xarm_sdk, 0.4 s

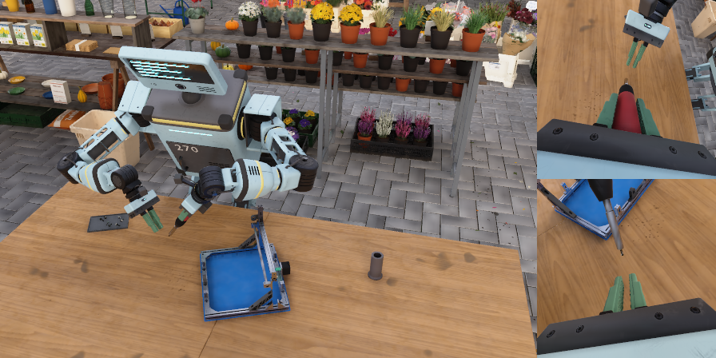R 450 -28 83, 20 59 -78, 94 -33 -1, 12. L 501 117 205, -19 -57 -80, -97 22 8, 31. Base. Camera 1747 778 1190, -81 -25 -53, -28 96 -2
right.set_servo_cartesian([449.5, -28.4, 83.3, -179.4, -38.5, 70.2])
right.set_gripper_position(90)
left.set_servo_cartesian([500.7, 117.1, 205.5, 174.6, -36.6, -99.7])
left.set_gripper_position(242)
base.move(0.0, 0.0, 0.0)

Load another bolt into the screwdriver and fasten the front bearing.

right.set_servo_cartesian([458.3, -122.6, 111.4, -179.5, -31.0, 70.2])
right.set_gripper_position(121)
left.set_servo_cartesian([541.0, 158.3, 226.3, 176.4, -13.9, -85.3])
left.set_gripper_position(0)
